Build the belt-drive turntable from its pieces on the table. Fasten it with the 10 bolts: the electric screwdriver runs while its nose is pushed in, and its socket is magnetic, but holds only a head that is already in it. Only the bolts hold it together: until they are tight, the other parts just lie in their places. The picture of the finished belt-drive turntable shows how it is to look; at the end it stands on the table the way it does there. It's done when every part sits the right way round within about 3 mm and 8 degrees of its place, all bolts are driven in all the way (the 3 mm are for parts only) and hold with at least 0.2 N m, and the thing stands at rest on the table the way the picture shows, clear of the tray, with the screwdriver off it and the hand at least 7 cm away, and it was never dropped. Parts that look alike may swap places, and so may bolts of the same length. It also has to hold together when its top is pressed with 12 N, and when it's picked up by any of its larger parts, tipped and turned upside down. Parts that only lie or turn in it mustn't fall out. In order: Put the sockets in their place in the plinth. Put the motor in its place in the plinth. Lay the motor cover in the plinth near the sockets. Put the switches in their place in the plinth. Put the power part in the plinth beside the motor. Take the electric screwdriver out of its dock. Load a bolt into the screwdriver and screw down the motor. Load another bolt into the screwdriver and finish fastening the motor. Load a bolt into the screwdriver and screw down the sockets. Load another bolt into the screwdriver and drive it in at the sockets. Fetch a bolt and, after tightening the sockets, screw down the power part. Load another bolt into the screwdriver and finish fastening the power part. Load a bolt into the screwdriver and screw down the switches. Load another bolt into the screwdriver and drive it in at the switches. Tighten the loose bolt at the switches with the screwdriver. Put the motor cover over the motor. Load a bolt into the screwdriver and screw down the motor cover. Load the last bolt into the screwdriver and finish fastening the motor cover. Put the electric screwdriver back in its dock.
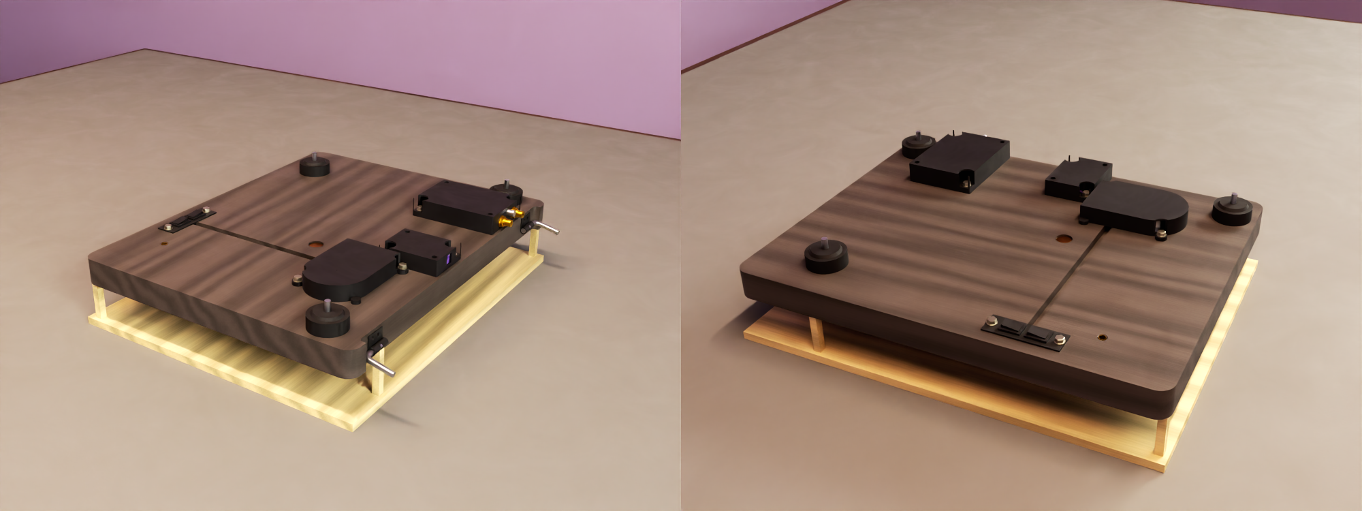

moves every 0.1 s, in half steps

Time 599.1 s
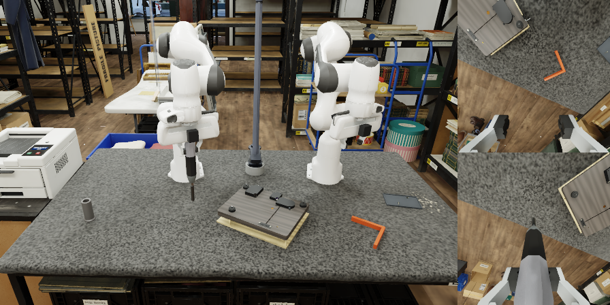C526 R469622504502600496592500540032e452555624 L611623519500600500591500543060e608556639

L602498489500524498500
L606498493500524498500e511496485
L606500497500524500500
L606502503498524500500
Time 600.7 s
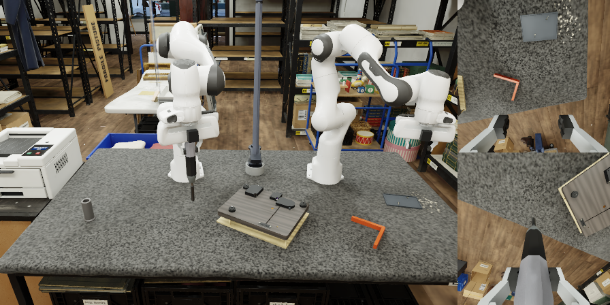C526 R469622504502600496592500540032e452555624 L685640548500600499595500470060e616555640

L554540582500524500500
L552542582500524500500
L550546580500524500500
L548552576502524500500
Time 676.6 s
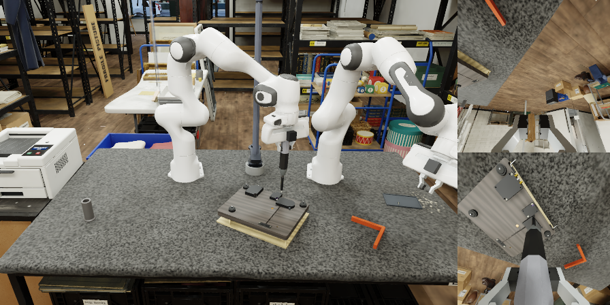C526 R557646559502600496592500540032e462556624 L658643479457586472555500416013e639561599

L605506523517474475500
L605504529519472475500
L600502535519474477500
L594502546519474477500
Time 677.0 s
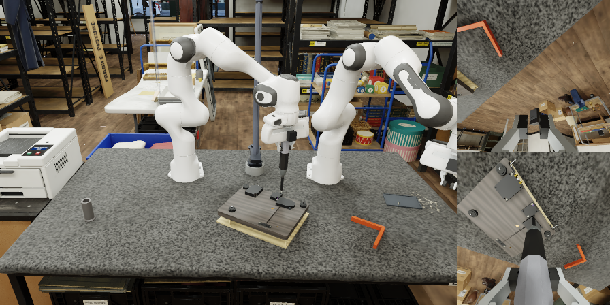C526 R557646559502600496592500540032e462556624 L680643486477595477570500429013e641561601

L591504558521474479500
L579504570523474481500
L568506583525474481500
L548506592523474483500
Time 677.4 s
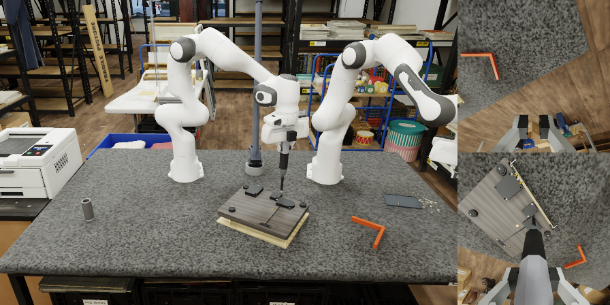C526 R557646559502600497592500540032e462556624 L696644501494599490583500444013e641560605

L533508601521474487500
L521510605518474491500
L507510606512476493500
L497508606506480498500
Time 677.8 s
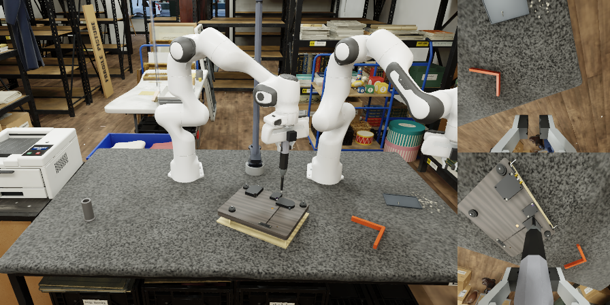C526 R557646559502600497592500540032e462556624 L699646523501600499592499460013e635556614

L489504607504486500500
L485506609502492500500e443490563
L483508605
L483512603
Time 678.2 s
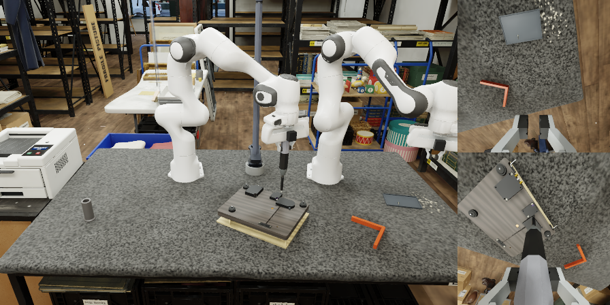C526 R557646559502600497592500540032e462556624 L697647545501600499594499465013e623554628

L483516603502500502500
L483524603
L485534603
L486552587
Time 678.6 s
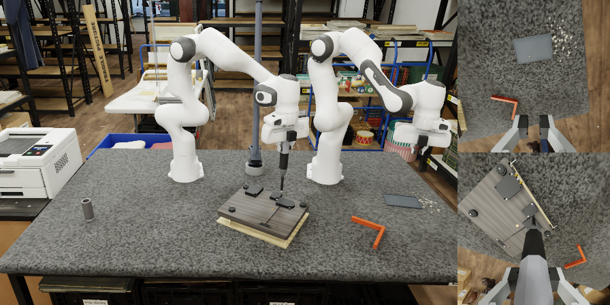C526 R557646559502600497592500540032e462556624 L693653566501600499594499465013e613555640

L489576557
L491594526
L494602510
L498602500
